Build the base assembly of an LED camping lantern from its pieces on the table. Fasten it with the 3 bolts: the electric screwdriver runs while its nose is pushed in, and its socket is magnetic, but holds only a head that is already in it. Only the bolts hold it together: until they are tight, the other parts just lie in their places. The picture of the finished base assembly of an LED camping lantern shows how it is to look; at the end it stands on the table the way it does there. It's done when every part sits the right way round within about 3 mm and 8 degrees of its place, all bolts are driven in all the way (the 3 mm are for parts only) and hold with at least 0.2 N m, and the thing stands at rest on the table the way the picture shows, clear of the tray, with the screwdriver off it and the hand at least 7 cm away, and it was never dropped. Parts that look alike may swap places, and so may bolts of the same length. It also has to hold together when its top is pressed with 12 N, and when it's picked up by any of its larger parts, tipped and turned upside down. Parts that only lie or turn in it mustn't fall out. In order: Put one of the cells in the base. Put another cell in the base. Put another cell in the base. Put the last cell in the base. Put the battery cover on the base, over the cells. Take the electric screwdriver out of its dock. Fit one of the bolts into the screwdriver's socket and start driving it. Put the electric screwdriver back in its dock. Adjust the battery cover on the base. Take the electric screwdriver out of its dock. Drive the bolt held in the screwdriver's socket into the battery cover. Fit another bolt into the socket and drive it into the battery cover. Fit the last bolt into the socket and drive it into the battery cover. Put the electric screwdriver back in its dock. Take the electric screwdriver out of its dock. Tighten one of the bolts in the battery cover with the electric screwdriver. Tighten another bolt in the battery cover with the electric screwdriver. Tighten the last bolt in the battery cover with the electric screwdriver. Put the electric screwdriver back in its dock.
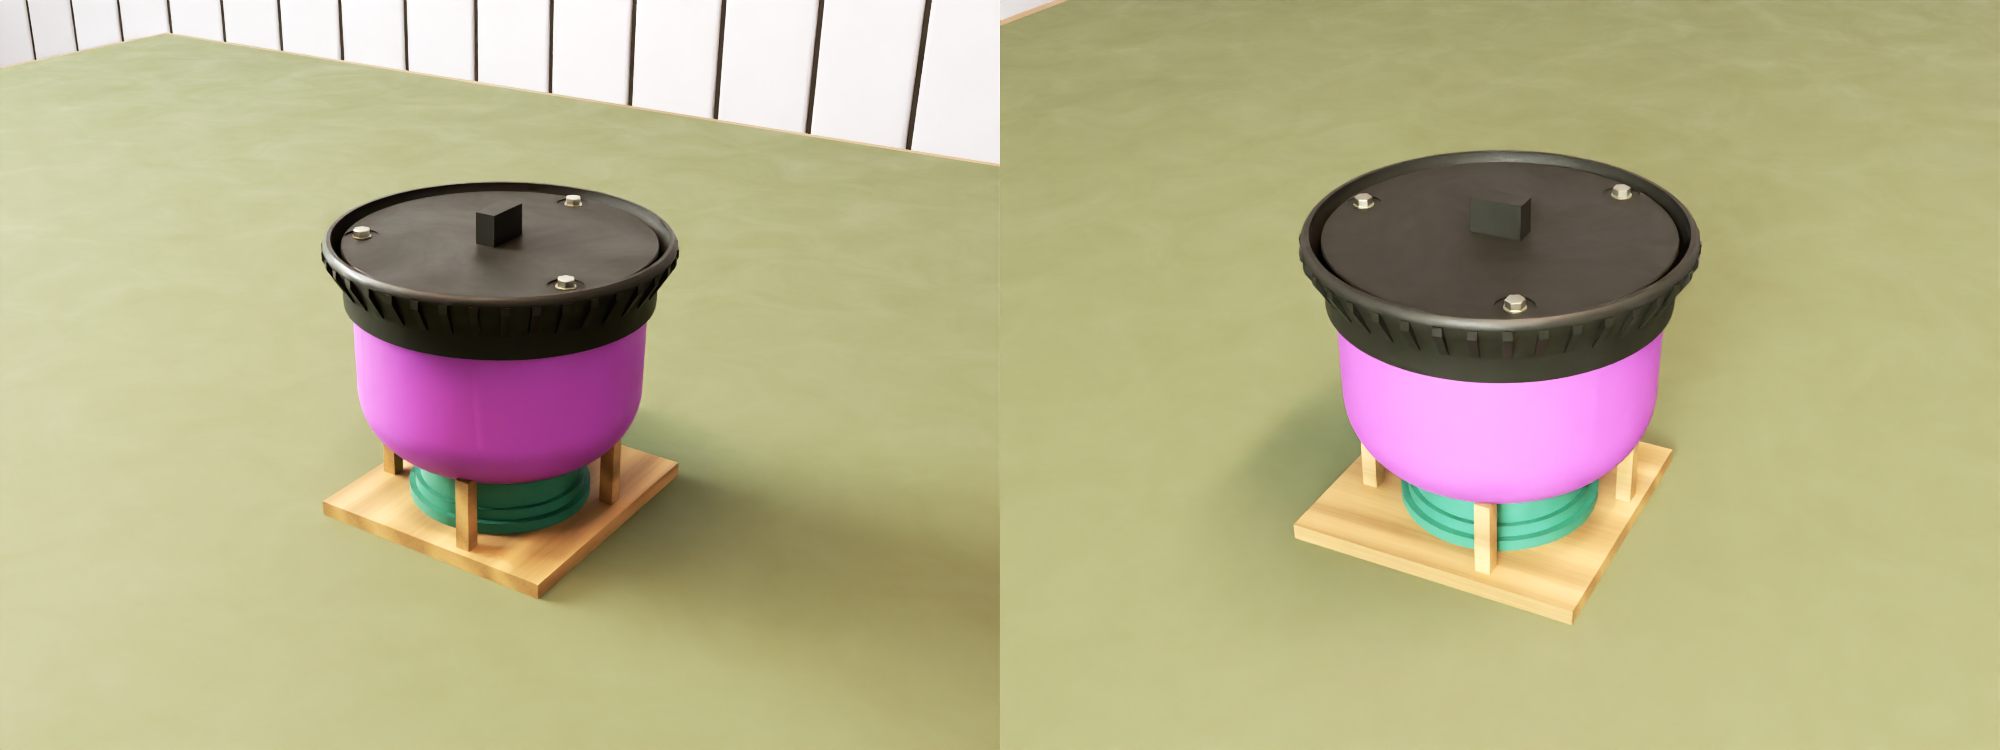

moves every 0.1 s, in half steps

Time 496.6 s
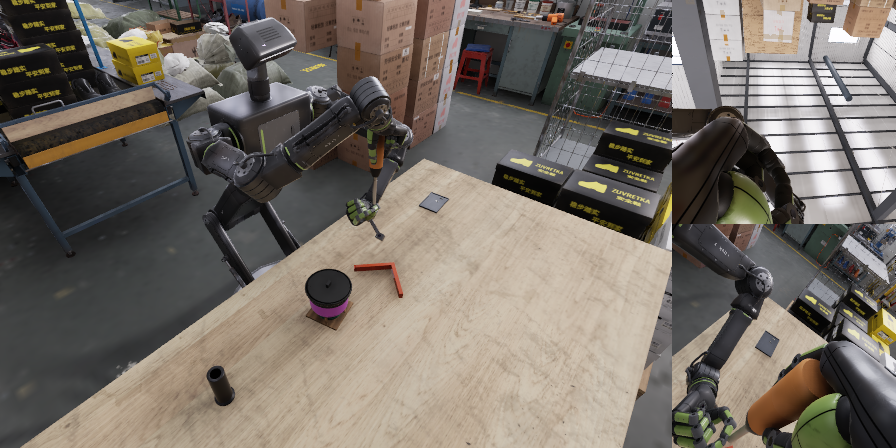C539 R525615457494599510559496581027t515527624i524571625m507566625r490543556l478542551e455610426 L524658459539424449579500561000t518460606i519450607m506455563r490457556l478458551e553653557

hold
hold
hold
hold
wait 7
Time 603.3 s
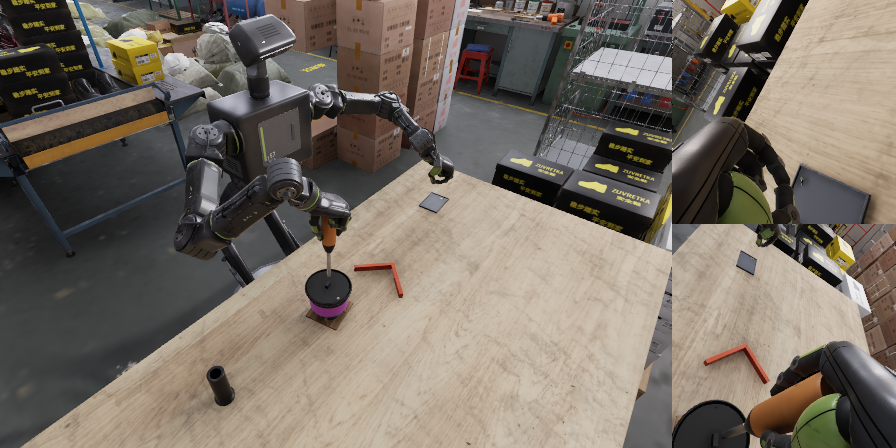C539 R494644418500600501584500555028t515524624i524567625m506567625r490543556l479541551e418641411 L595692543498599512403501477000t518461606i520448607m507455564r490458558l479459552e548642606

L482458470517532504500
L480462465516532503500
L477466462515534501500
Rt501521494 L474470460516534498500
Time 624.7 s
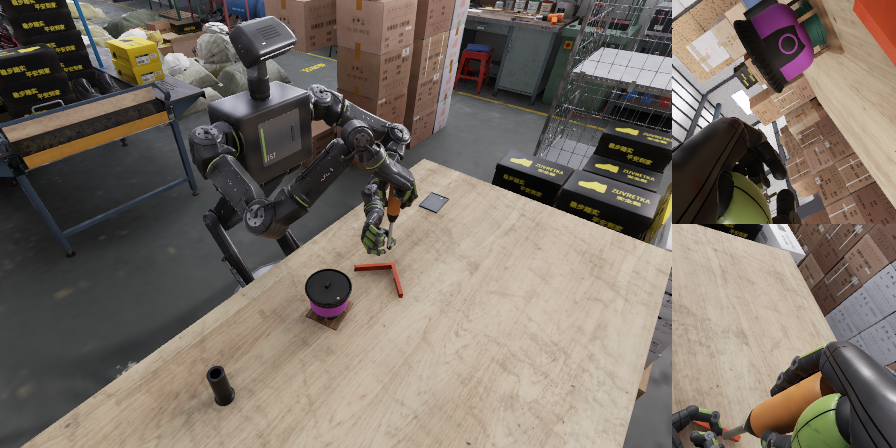C539 R537643446500600501600500500028t514524624i524567625m506567625r490543556l479541551e455641427 L537686445561514422579502561002t517465606i518440608m506456574r490460566l479461559e552657565

R461482481501496497500t502521494
R439484467500494500500
R421490459500492500500
R408500455500490500500e426518462
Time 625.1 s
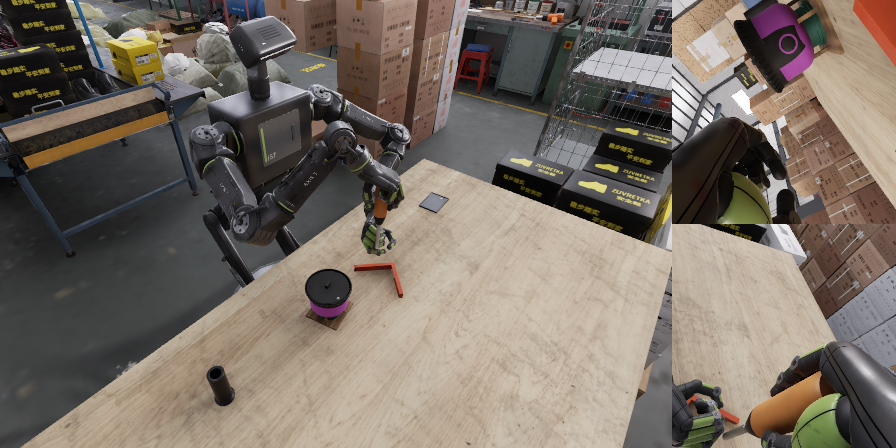C539 R525641440501600501600499504028t514524624i524567625m506567625r490543556l479541551e446643421 L537686445561514422579502561002t517465606i518440608m506456574r490460566l479461559e552657566

R404508455500490500500
R406514454503490501500
R414514460503492501500
R433512470501494502500
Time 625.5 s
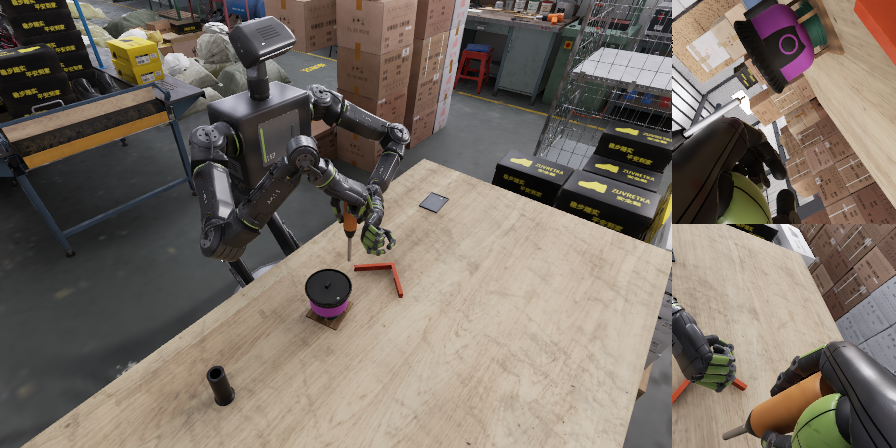C539 R507644431501600502599499511028t514524624i524567625m506567625r490543556l479541551e428648415 L536686445561514422579502561002t517465606i518440608m506456574r490460566l479461559e552657565

R454510481501494502500
R476504492
R493498498t503521494
hold
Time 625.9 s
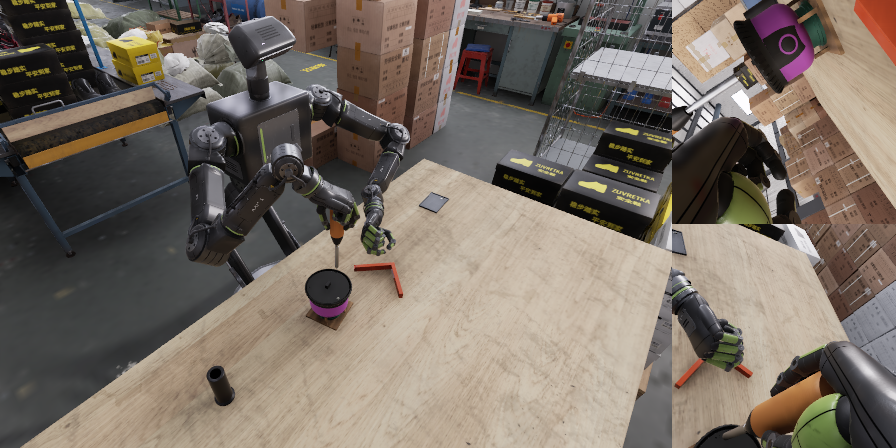C539 R499646427501600502599499514028t514524624i524567625m506567625r490543556l479541551e422650414 L536686445561514422579502561002t517465606i518440608m506456574r490460566l479461559e552657565

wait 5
R499496503
hold
hold
hold
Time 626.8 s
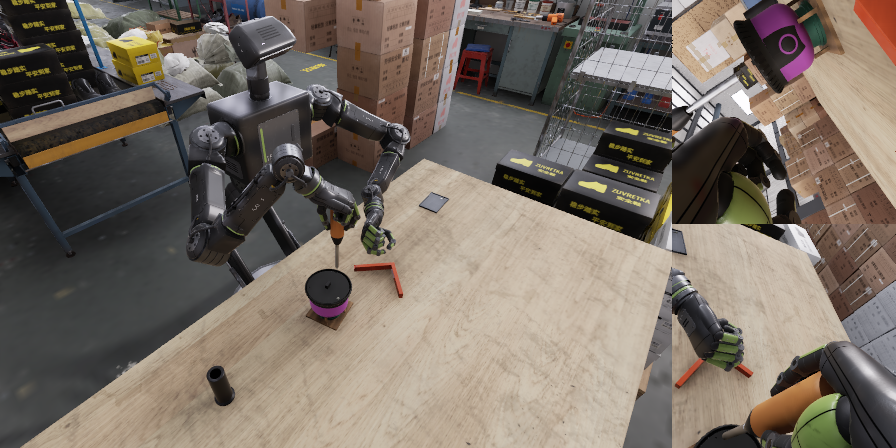C539 R499646427500600502599499514028t515524624i524567625m506567625r490543556l479541551e422650414 L536686445561514422579502561002t517465606i518440608m506456574r490460566l479461559e552657565

R497498503
R498506507
R499514509
R499518509
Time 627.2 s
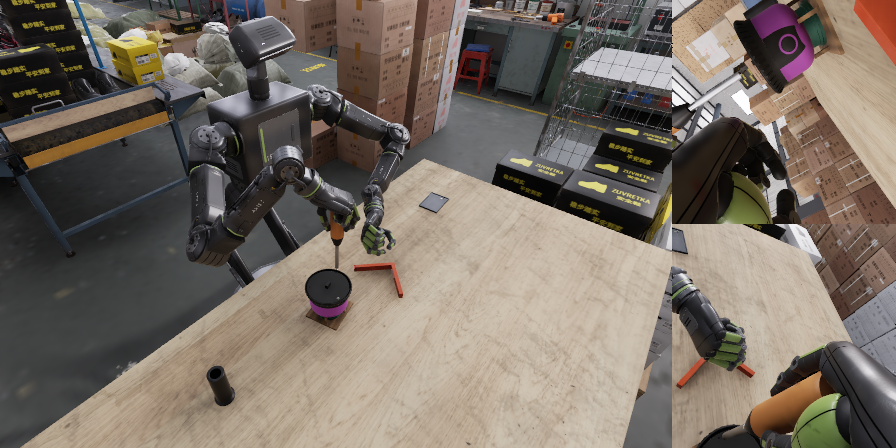C539 R499648428500600502599499514028t515524624i524567625m506567625r490543556l479541551e421651414 L536686445561514422579502561002t517465606i518440608m506456574r490460566l479461559e552657565

R500516506t502521494
R500512504
R499506503
R498500501
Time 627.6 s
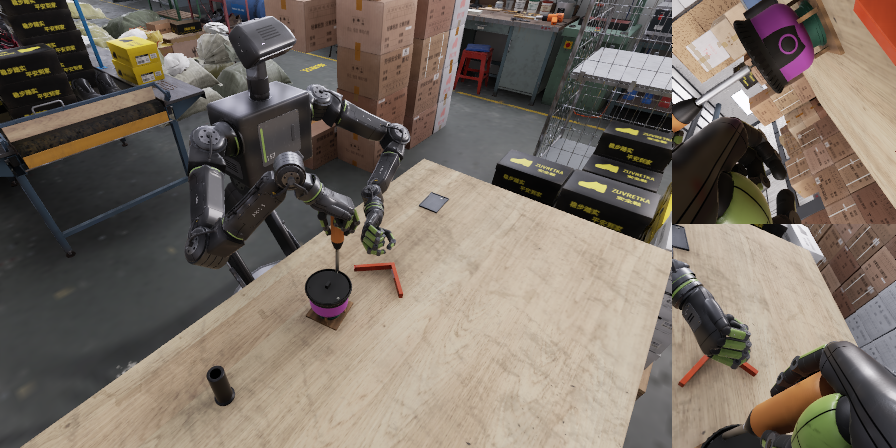C539 R499651429500600502599499514028t515524624i524567625m506567625r490543556l479541551e420653415 L536686445561514422579502561002t517465606i518440608m506456574r490460566l479461559e552657565

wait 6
Rm500491497
hold
hold
hold
R499496503
R499498503
hold
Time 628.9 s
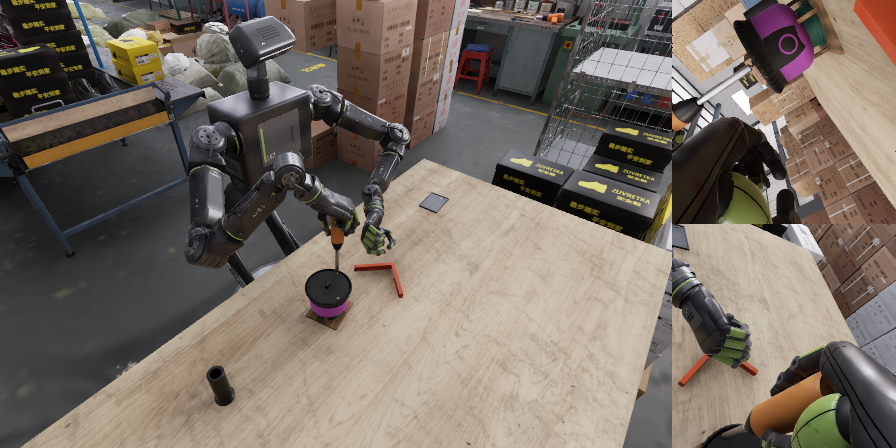C539 R499652429501600502599499514028t515524624i524567625m506567625r490543556l479541551e420653415 L536686445561514422579502561002t517465606i518440608m506456574r490460566l479461559e552657565

R499500503
R497500503
R497500503
R499496503
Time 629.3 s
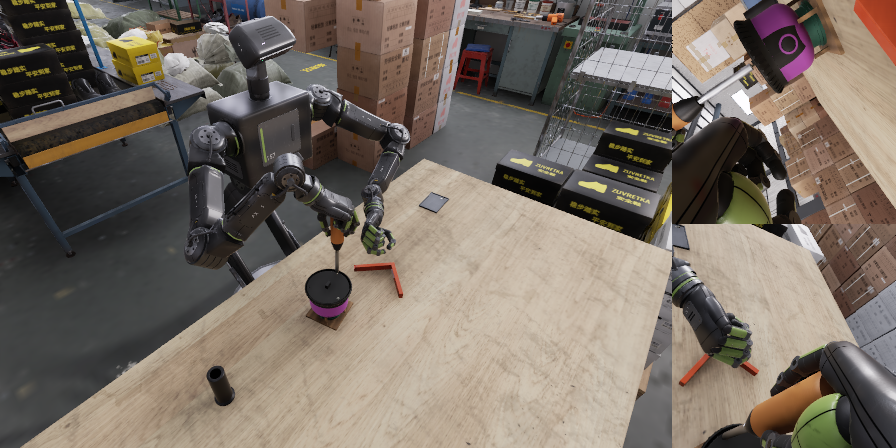C539 R499652429501600502599499514028t515524624i524567625m506567625r490543556l479541551e419654415 L536686445561514422579502561002t517465606i518440608m506456574r490460566l479461559e552657565

hold
hold
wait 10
R498496501
R497496499
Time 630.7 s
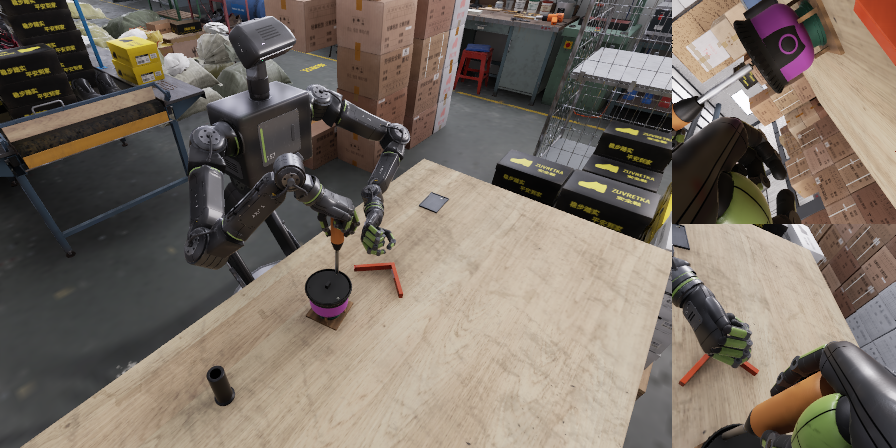C539 R499652429500600502599499514028t515524624i524567625m506567625r490543556l479541551e420654415 L536686445561514422579502561002t517465606i518440608m506456574r490460566l479461559e552657565

R497498499
R500498500m500490496
hold
R499496503
hold
R497496503
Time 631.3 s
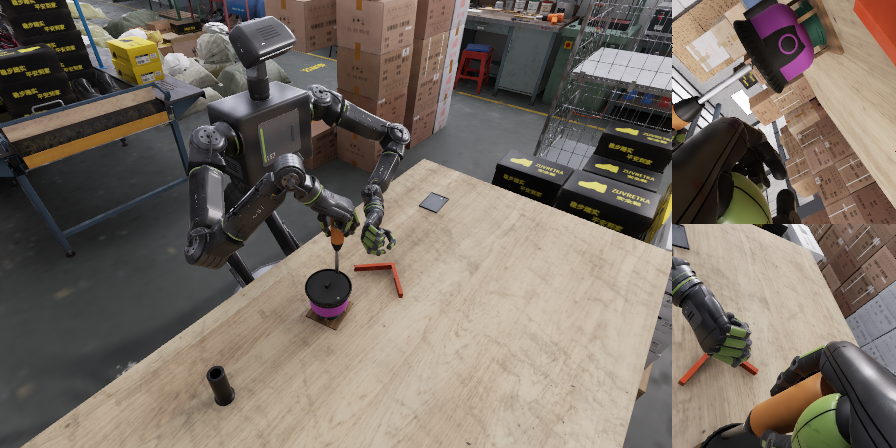C539 R499652428500600502599499514028t515524624i524567625m506567625r490543556l479541551e420654415 L536686445561514422579502561002t517465606i518440608m506456574r490460566l479461559e552657565

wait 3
R498496501
hold
R500498500
R500496500
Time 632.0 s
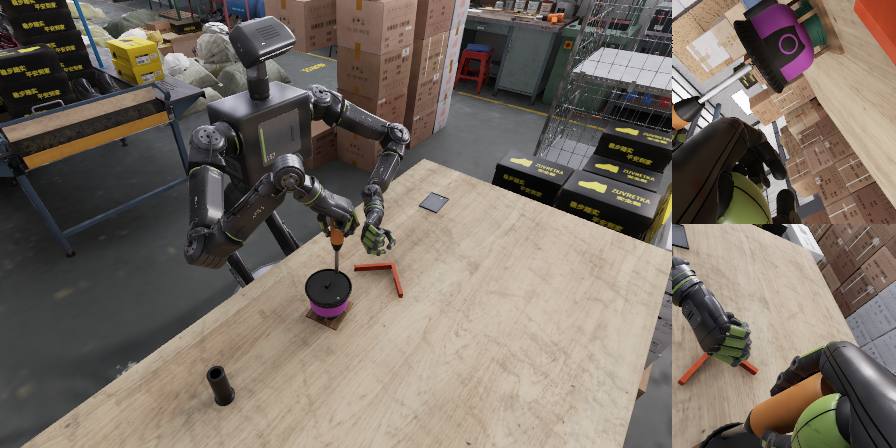C539 R499652428501600502599499514028t515524624i524567625m506567625r490543556l479541551e419654415 L536686445561514422579502561002t517465606i518440608m506456574r490460566l479461559e552657565

R501496502
hold
R500496504
R498496507
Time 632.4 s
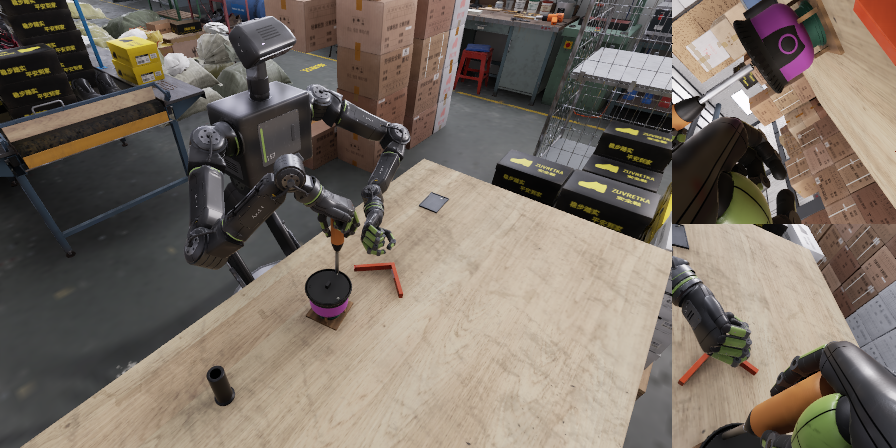C539 R499653428500600502599499514028t515524624i524567625m506567625r490543556l479541551e420654415 L536686445561514422579502561002t517465606i518440608m506456574r490460566l479461559e552657565

hold
R497496503
R496498501
R497498499
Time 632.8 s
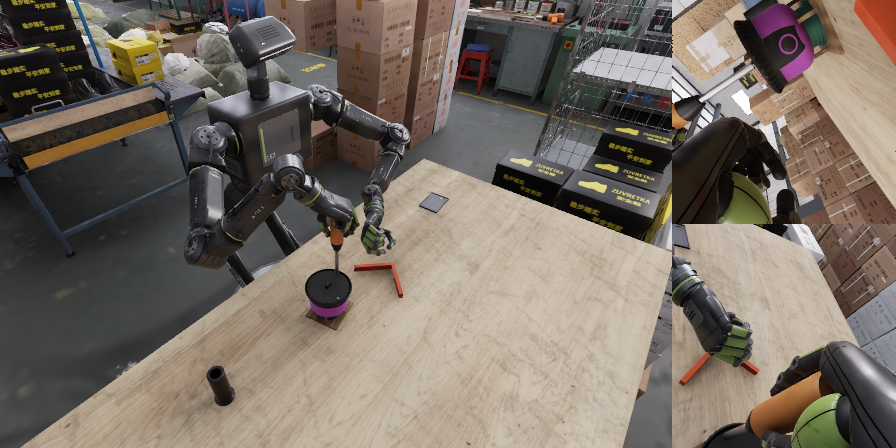C539 R499653429500600502599499514028t515524624i524567625m506567625r490543556l479541551e419654415 L536686445561514422579502561002t517465606i518440608m506456574r490460566l479461559e552657565

R500496500
R503496501
hold
hold
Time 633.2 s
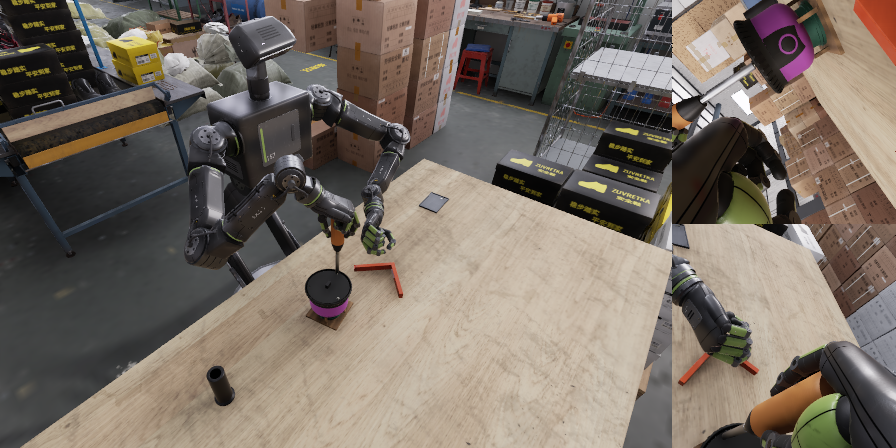C539 R499653428500600502599499514028t515524624i524567625m506567625r490543556l479541551e419654415 L536686445561514422579502561002t517465606i518440608m506456574r490460566l479461559e552657565

R499496503
R499498503
hold
hold
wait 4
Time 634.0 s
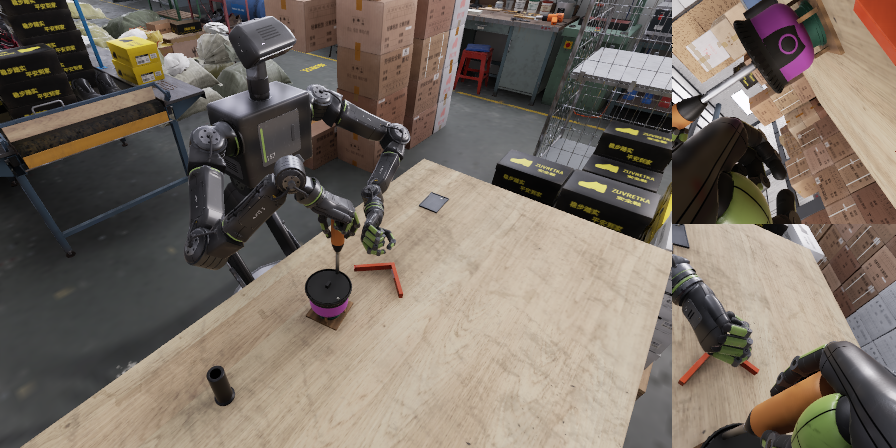C539 R499653428500600502599499514028t515524624i524567625m506567625r490543556l479541551e419654415 L536686445561514422579502561002t517465606i518440608m506456574r490460566l479461559e552657565

Re486486492
Re486486492
R499498503
R499500503
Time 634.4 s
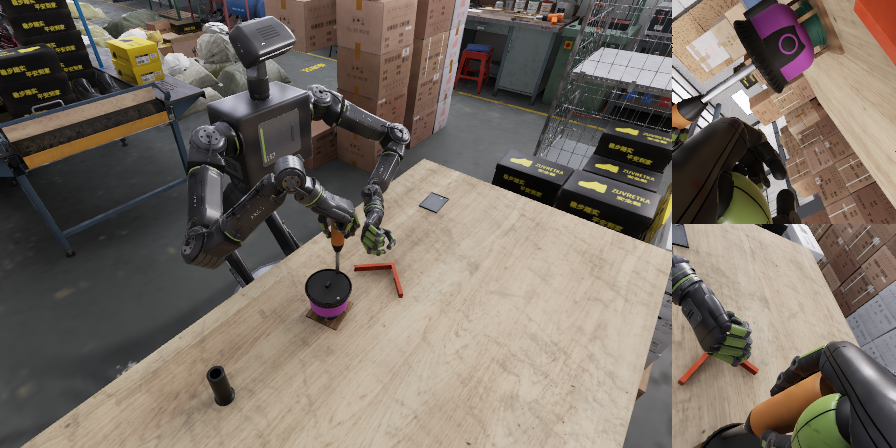C539 R499654428501600502599499514028t515524624i524567625m506567625r490543556l479541551e418653414 L536686445561514422579502561002t517465606i518440608m506456574r490460566l479461559e552657565

R499500503
R499496503
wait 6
Rt503521494
hold
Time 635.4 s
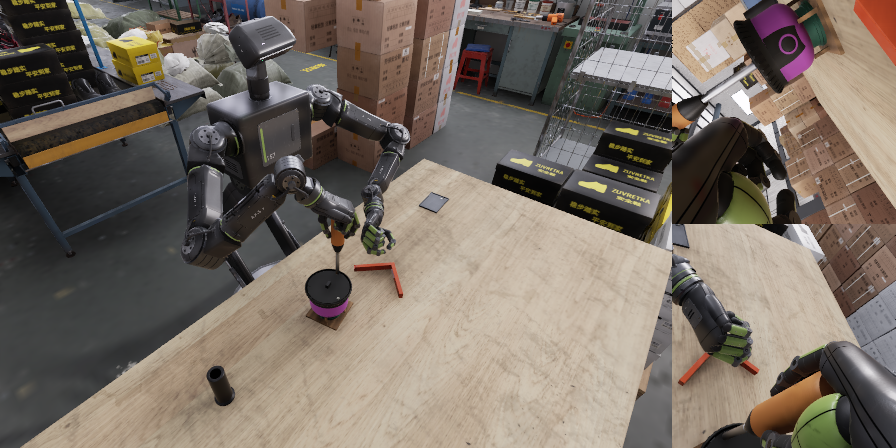C539 R499654429500600502599499514028t515524624i524567625m506567625r490543556l479541551e418653414 L536686445561514422579502561002t517465606i518440608m506456574r490460566l479461559e552657565

hold
hold
hold
hold
Rt502521494
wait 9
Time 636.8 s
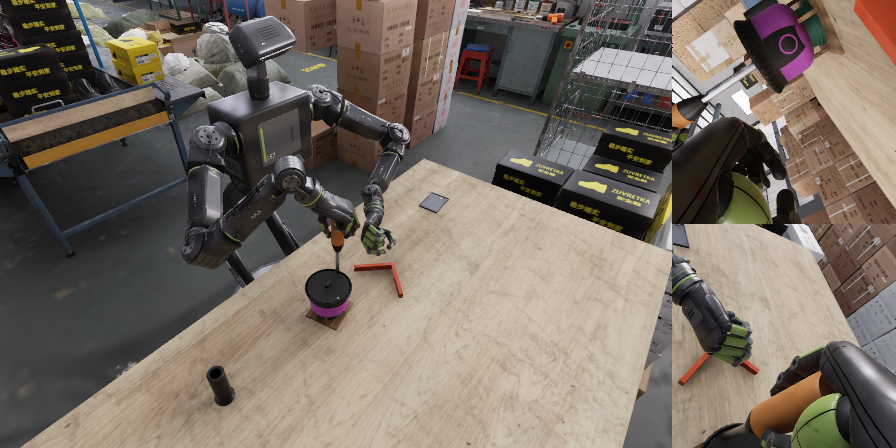C539 R499654429500600502599499514028t515524624i524567625m506567625r490543556l479541551e418653414 L536686445561514422579502561002t517465606i518440608m506456574r490460566l479461559e552657565

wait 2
R499498503
R499502503t501521494
R499506503
R498508501m500491497
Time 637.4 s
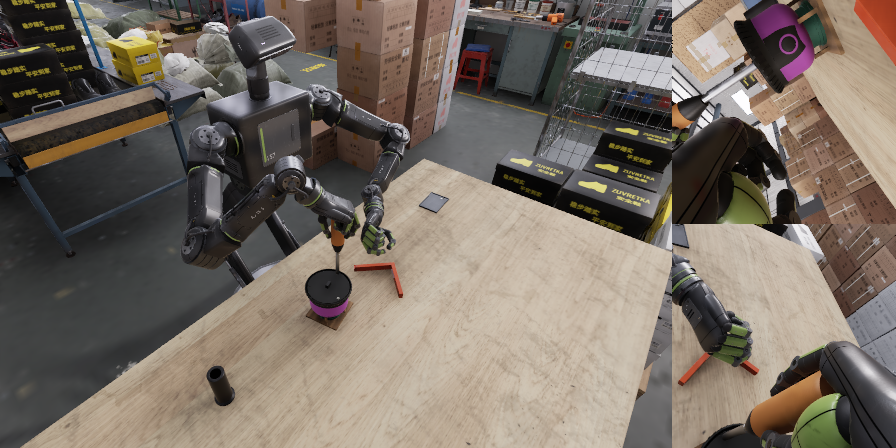C539 R499654429501600502599499514028t515524624i524567625m506567625r490543556l479541551e418653415 L536686445561514422579502561002t517465606i518440608m506456574r490460566l479461559e552657565

R498508501t502521494
R498508501
Rt503521494
hold
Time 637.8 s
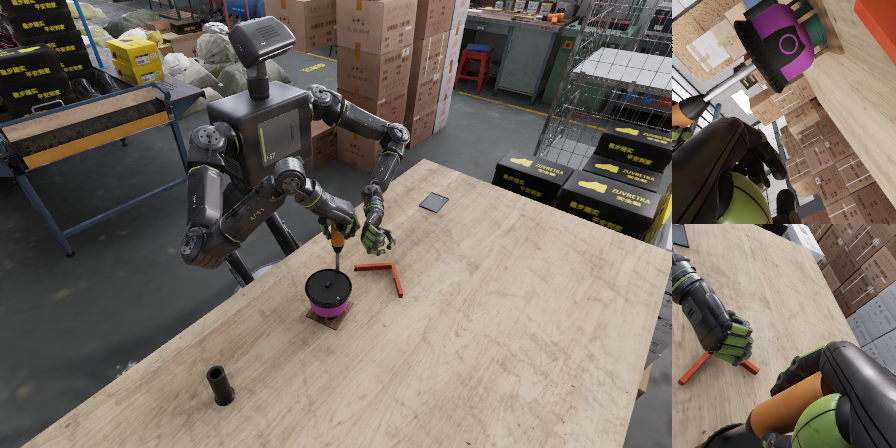C539 R499655429501600502599499514028t514524624i524567625m507567625r490543556l479541551e418653415 L536686445561514422579502561002t517465606i518440608m506456574r490460566l479461559e552657565

hold
hold
R498506501
hold
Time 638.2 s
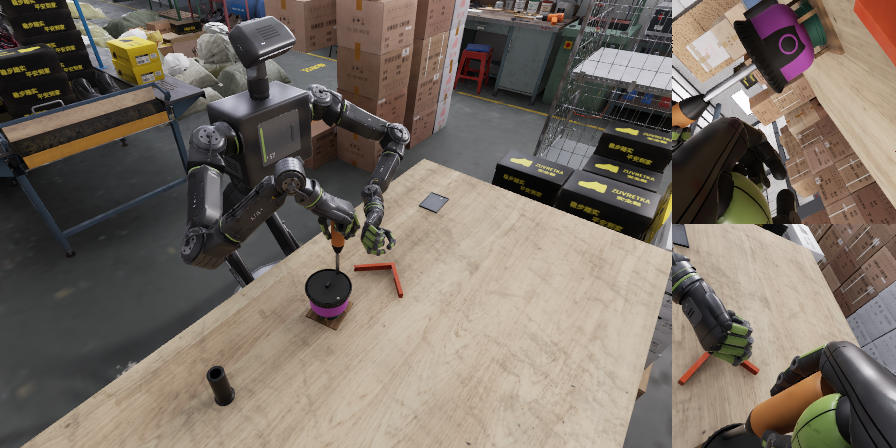C539 R500655429501600502599499514028t515524624i524567625m507567625r490543556l479541551e418654415 L536686445561514422579502561002t517465606i518440608m506456574r490460566l479461559e552657565

hold
hold
hold
hold
